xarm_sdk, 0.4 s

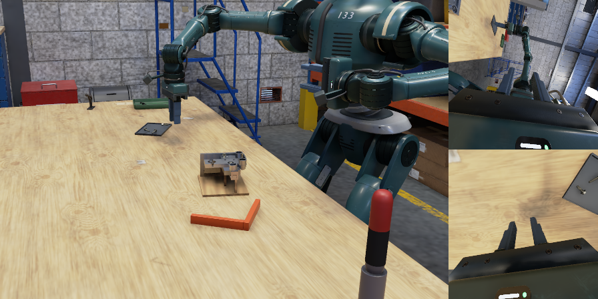R 475 -314 848, 0 1 -100, -14 -99 -1, 30. L 400 212 1059, 0 -100 0, 0 0 100, 36. Base. Camera 1240 1105 1267, -53 -79 -31, -83 56 1
right.set_servo_cartesian([474.7, -313.6, 848.1, -179.7, 0.1, -7.9])
right.set_gripper_position(230)
left.set_servo_cartesian([399.6, 212.1, 1059.1, 90.2, 0.2, 0.0])
left.set_gripper_position(276)
base.move(0.0, 0.0, 0.0)

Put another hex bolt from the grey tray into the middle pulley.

right.set_servo_cartesian([480.8, -391.1, 839.5, -179.8, 0.2, -34.8])
left.set_servo_cartesian([400.0, 212.3, 1058.9, 90.2, 0.2, 0.0])
